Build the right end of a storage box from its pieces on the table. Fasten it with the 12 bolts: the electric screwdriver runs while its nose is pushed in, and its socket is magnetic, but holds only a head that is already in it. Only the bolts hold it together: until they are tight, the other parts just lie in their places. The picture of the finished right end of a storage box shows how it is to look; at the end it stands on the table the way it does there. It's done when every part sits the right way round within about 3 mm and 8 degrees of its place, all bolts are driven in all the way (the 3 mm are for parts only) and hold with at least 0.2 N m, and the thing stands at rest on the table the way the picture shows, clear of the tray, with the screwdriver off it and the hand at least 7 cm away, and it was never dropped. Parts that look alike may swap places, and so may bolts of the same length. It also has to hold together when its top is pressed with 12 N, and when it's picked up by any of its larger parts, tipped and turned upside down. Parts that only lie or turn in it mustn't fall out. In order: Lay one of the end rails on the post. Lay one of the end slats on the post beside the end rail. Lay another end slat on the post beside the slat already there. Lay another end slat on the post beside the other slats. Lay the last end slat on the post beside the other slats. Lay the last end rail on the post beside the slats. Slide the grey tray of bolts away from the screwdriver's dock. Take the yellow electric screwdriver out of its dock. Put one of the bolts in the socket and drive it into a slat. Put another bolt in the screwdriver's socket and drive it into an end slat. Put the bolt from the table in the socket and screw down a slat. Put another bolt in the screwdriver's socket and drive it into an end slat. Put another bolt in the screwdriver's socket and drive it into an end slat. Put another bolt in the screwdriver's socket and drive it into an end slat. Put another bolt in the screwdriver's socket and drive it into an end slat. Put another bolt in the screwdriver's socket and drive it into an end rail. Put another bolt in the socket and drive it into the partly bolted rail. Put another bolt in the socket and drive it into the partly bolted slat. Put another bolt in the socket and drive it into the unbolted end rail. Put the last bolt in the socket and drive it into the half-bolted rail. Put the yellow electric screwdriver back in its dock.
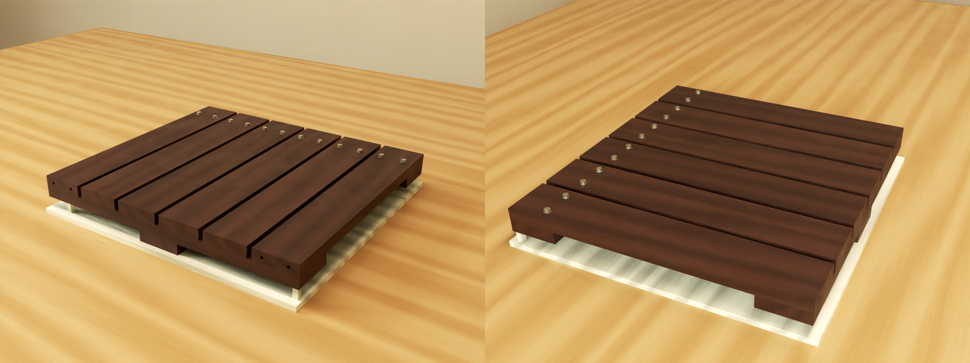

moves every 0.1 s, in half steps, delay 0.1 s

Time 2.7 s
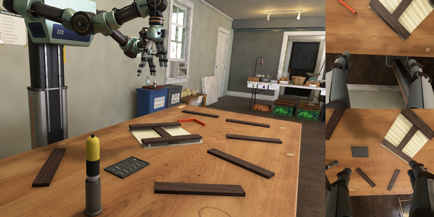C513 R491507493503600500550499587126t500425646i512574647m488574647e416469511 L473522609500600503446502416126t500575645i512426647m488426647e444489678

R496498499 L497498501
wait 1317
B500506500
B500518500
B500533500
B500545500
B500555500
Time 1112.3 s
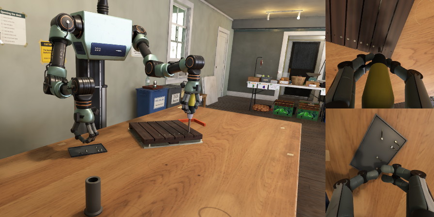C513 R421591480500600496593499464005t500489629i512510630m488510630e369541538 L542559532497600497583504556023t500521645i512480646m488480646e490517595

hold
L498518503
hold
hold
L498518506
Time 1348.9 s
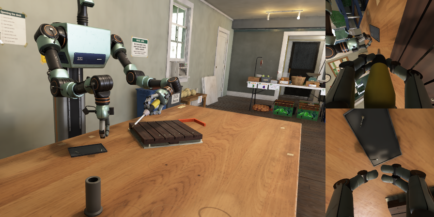C513 R440589489504600503473498596005t500488630i512510631m488510631e377543540 L491565539444547432549585518023t500521645i512483646m488479646e457533630

R494502498498478503500
hold
hold
hold
hold
R499498502
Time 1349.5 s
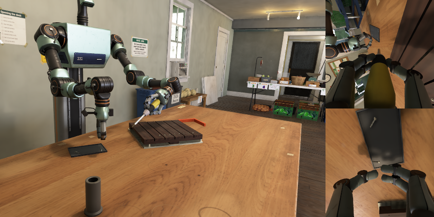C513 R439590489502600503464498593005t500488630i512510631m488510631e377543540 L491565539444547432549585518023t500521645i512483646m488479646e457533630

hold
hold
hold
hold
hold
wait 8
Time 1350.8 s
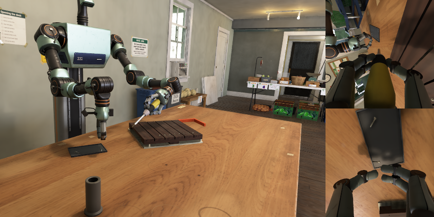C513 R439590489502600503464498593005t500488630i512510631m488510631e378543540 L491565539444547432549585518023t500521645i512483646m488479646e457533630

hold
hold
hold
hold
hold
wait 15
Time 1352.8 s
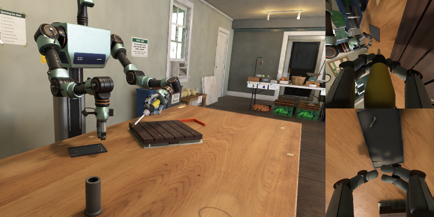C513 R439590489502600503464498593005t500488630i512510631m488510631e378543540 L491565539444547432549585518023t500521645i512483646m488479646e457533630

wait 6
Lm500515495
hold
hold
hold
R499502502
R497518501500504500500
R494534501500510500500
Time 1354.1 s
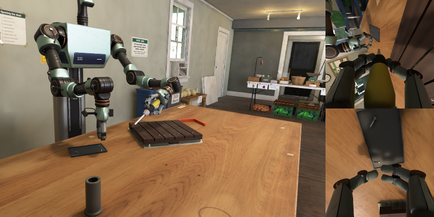C513 R439591488502600503465498594005t500488630i512510631m488510631e377543540 L491565539444547432549585518023t500521645i512483646m488479646e457533630

R493544500500512500500
R494540498498510499500
R496532499
R496520502
R498508503
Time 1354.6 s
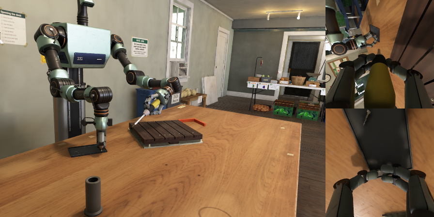C513 R438601488503600502472499596005t500488630i512510631m488510631e376544541 L491565539444547432549585518023t500521645i512483646m488479646e457533630

R498502506
R498498511
R497496515
R496496517
R495498518
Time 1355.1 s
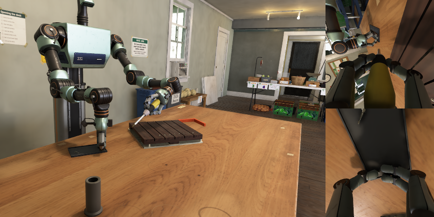C513 R438602490503600502471499596005t500488630i512510631m488510631e375545542 L491565539444547432549585518023t500521645i512483646m488479646e457533630

R493496517
R496494514
R497488508500502500500
R499482502500512500500
R498480496501544498500
